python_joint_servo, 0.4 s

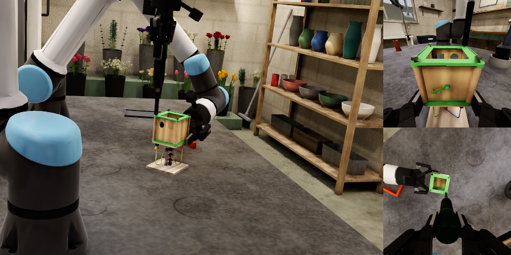R joints 39 -3 96 91 90 -109, 333 -27 319, -4 -3 -100, -54 -84 5, 35. L joints 14 33 104 76 32 25, 398 -10 82, -66 -70 -26, -73 69 1, 74. Camera 67 -1169 439, 30 92 -26, 95 -28 10
right.servo_j([0.676, -0.050, 1.683, 1.585, 1.565, -1.897])
right.gripper.move(0.035)
left.servo_j([0.239, 0.578, 1.819, 1.325, 0.567, 0.434])
left.gripper.move(0.074)

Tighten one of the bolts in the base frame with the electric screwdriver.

right.servo_j([0.676, -0.049, 1.690, 1.593, 1.565, -1.885])
right.gripper.move(0.026)
left.servo_j([0.238, 0.577, 1.820, 1.326, 0.566, 0.432])
left.gripper.move(0.065)
